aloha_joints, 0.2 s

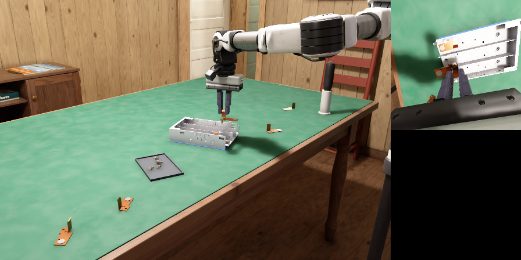R joints -89 88 98 110 95 83 -131, 625 266 867, 0 0 -100, 94 35 0, 13. Torso joints 677. Base. Camera -81 1170 1224, 63 -69 -35, -74 -68 0
[-1.560, 1.532, 1.717, 1.915, 1.660, 1.448, -2.288, 0.12, 0.677, 0.000, 0.000, 0.000]

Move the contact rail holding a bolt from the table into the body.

[-1.551, 1.514, 1.740, 1.893, 1.681, 1.431, -2.278, 0.08, 0.677, 0.000, 0.000, 0.000]
